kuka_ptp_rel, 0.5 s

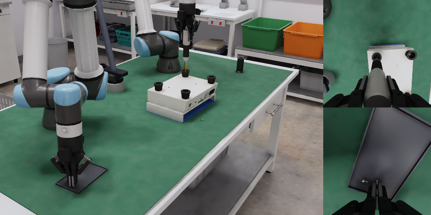R joints -53 12 135 155 91 -171, 427 -690 29, 7 -12 -99, 88 47 0, 2. L joints 26 -17 110 95 91 110, 340 140 306, 1 0 -100, 99 -10 1, 34. Camera 1165 -1284 704, -51 75 -43, 83 56 1

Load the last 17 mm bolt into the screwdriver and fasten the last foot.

R: GRIP(0.0)
L: PTP_REL {A1 -0.11, A2 0.02, A3 0.09, A4 0.11, A5 0.00, A6 -0.11}
L: GRIP(24.6)
